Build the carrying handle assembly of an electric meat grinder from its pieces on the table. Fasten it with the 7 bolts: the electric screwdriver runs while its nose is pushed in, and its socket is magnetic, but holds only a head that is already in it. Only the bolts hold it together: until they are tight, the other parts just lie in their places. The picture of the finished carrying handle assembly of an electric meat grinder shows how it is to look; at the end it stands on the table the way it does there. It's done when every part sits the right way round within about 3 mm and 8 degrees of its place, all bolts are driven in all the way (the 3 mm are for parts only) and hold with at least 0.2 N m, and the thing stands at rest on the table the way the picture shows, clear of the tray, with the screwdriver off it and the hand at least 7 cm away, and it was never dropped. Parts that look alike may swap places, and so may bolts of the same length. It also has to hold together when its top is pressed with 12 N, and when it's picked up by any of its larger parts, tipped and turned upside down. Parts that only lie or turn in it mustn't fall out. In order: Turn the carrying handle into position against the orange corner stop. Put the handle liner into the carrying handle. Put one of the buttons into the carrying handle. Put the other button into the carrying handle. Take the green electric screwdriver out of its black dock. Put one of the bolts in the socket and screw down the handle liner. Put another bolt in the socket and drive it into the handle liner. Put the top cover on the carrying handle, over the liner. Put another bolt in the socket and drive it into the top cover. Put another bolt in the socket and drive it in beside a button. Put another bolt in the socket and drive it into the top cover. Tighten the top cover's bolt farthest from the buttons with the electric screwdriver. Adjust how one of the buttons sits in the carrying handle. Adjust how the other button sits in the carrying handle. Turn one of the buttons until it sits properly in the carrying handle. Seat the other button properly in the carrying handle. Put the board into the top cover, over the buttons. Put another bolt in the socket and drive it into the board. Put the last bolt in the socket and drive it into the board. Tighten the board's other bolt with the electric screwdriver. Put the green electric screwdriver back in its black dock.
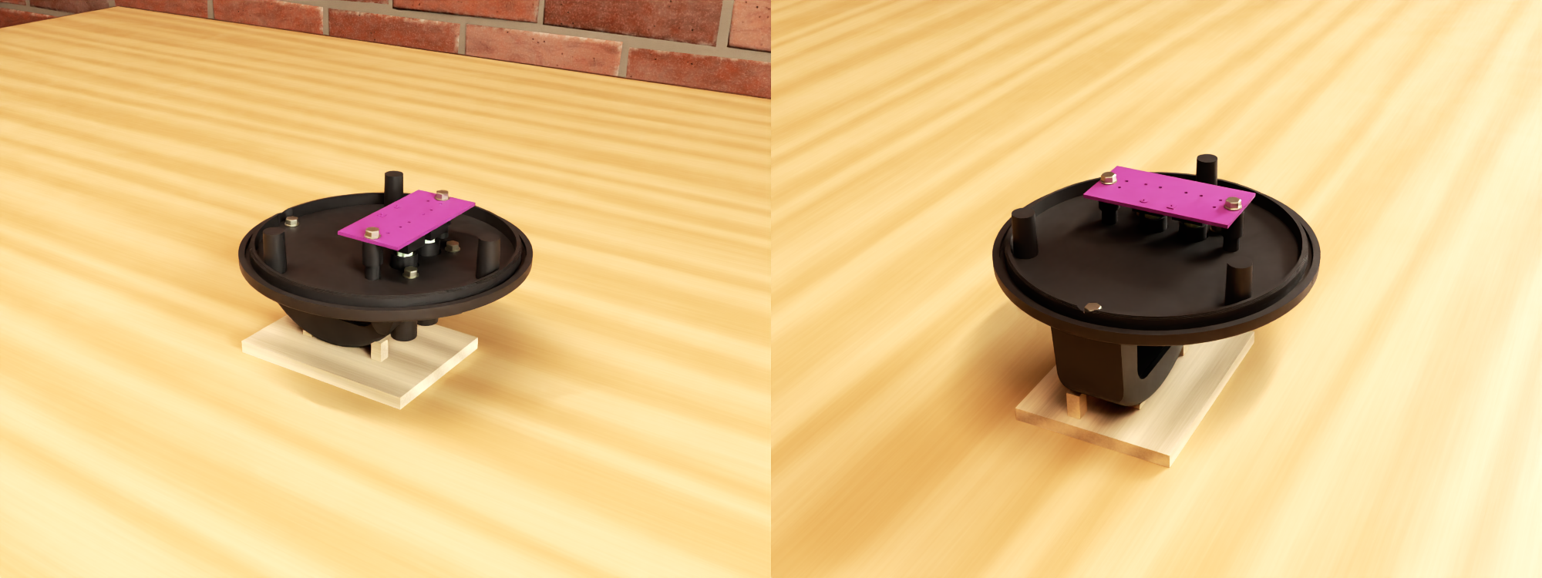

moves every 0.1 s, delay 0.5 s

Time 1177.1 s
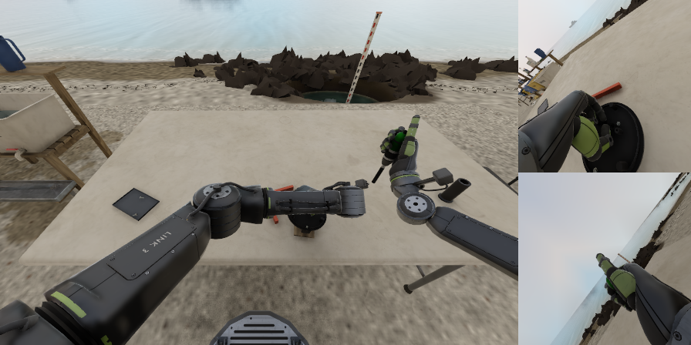C545 R585571363445480581583479551000t568594580i522547583m506536571r488535571l472543574e629575251 L537632340496600506557508418001t518466606i519444608m506456571r491460563l479461557e479577302 E500545

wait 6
L499498499
hold
hold
hold
hold
L499498499
hold
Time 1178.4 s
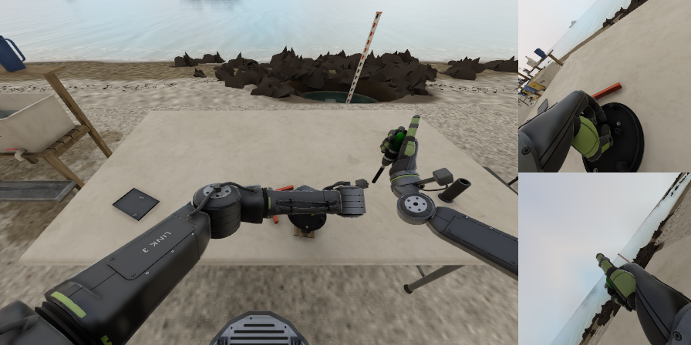C545 R585571363445480581583479551000t568594580i522547583m506536571r488535571l472543574e629575251 L537632340496600506557508418001t517466606i519444608m506456567r490459560l479460554e479577302 E500545

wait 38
L498498499
L498497499500499500500
L499497499501497500500
Lt499497498
L499498499500499500500
hold
